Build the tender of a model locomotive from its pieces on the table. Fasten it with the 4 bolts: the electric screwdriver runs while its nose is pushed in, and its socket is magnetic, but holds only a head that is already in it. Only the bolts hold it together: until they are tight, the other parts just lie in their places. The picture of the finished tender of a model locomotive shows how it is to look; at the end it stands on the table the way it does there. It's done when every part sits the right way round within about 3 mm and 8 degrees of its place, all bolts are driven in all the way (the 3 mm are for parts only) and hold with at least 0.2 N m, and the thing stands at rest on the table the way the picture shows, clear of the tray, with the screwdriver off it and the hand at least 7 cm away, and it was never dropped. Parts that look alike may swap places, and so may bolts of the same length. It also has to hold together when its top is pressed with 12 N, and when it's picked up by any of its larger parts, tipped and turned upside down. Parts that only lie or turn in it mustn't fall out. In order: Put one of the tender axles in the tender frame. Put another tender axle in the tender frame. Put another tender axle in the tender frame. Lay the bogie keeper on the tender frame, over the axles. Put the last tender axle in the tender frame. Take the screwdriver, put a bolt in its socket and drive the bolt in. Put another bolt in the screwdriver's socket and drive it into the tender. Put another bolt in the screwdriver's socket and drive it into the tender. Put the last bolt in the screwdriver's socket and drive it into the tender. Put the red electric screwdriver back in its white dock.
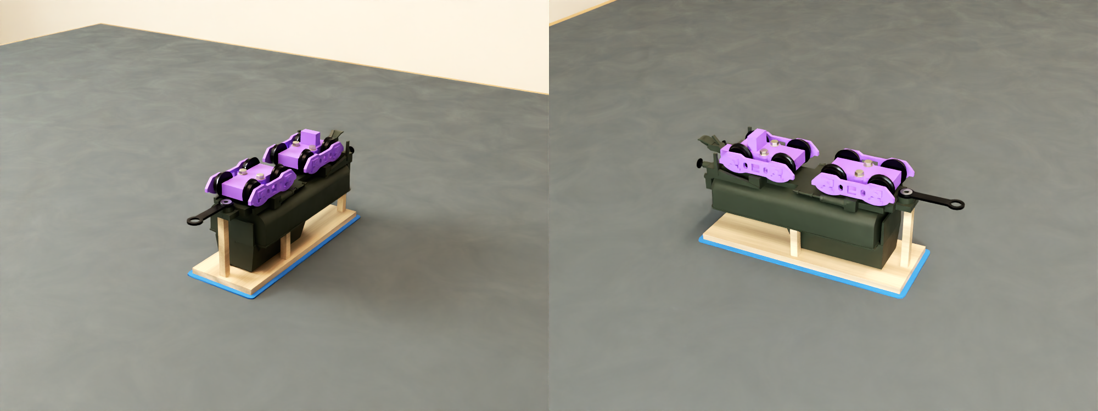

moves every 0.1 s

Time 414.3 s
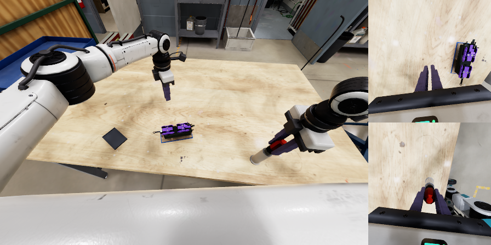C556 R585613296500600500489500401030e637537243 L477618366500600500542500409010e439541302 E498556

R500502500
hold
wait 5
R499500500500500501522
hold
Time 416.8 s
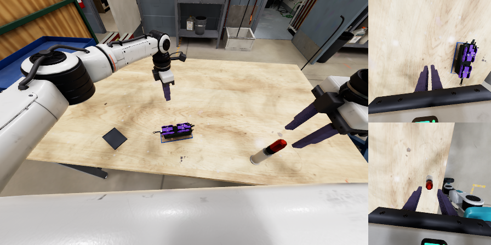C556 R585589295500600500489500401052e638534243 L477618366500600500542500409010e439541302 E498556

hold
hold
hold
hold
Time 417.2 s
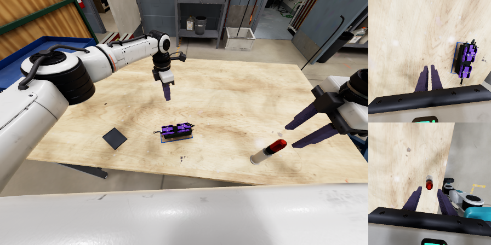C556 R585589295500600500489500401052e638534243 L477618366500600500542500409010e439541302 E498556

done
